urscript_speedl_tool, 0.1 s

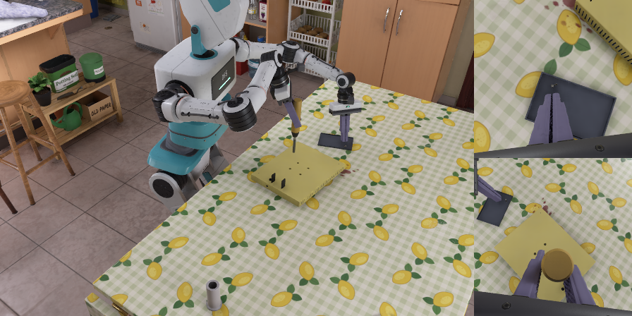R 207 886 1375, 40 92 -3, -10 1 -100, 31. L 453 1124 1600, 5 97 -25, -98 0 -20, 2. Base. Camera 1153, -1 61 79, 100 2 0

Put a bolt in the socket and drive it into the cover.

speedl(in_tool([0.007, -0.020, 0.003, 0.00, 0.00, 0.00]), a=5) # right
rq_move(255) # right
speedl(in_tool([0.009, 0.004, -0.028, -0.04, 0.01, -0.05]), a=5) # left
rq_move(255) # left
set_base([0.000, 0.000, 0.00])
